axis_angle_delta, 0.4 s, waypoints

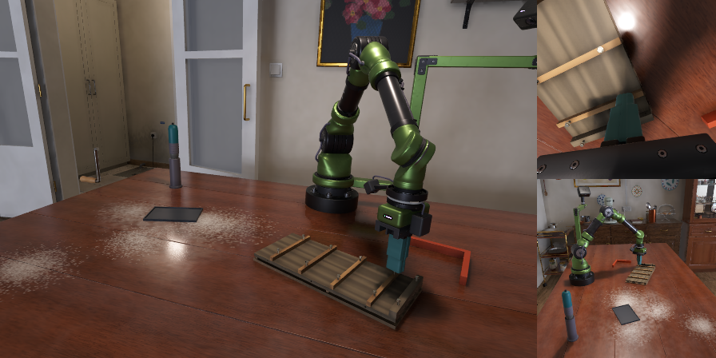R 418 181 48, 1 0 -100, -81 58 0, 0. Camera 1030 119 371, -91 -30 -27, -32 95 3

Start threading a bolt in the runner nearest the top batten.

position: -0.1 0.0 -0.2; rotation: 0.00 0.00 -1.00 47.5
